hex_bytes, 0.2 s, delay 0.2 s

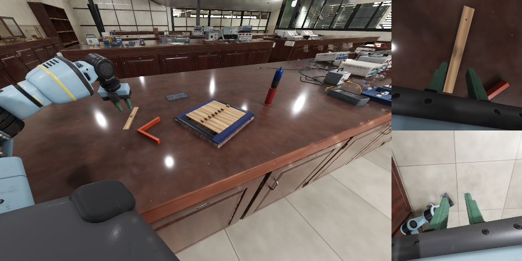R 430 371 -251, 0 100 0, 53 0 -85, 31. L -343 311 565, -2 96 29, 99 -3 15, 36. Base. Head 38 39. Camera 386, 0 62 78, 100 0 0

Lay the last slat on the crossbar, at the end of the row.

800800800800800800B8B84181E80F85D75B425AB1800800800800800
